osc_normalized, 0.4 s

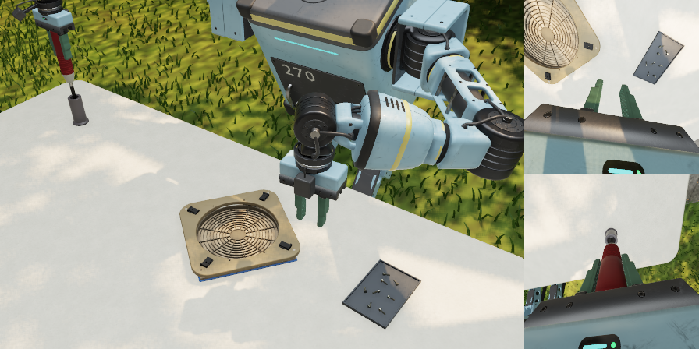R 358 -683 227, 0 0 -100, -1 -100 0, 35. L 502 226 178, 1 1 -100, -11 99 1, 31. Base. Camera 1144 594 837, -64 -48 -61, -59 81 -2

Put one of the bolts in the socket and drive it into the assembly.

[0.002, 0.009, 0.410, 0.000, 0.000, 0.000, 1.00, 0.000, 0.000, 0.000, 0.000, 0.000, 0.000, 0.44, 0.000, 0.000, 0.000]
